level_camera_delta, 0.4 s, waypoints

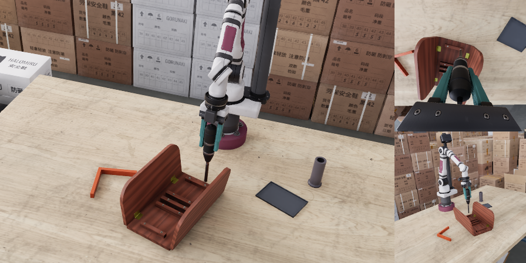R 106 996 1293, -5 99 -11, 92 0 -38, 37. Camera 1195, 4 59 81, 100 -7 0

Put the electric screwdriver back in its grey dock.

R500495500500500500490
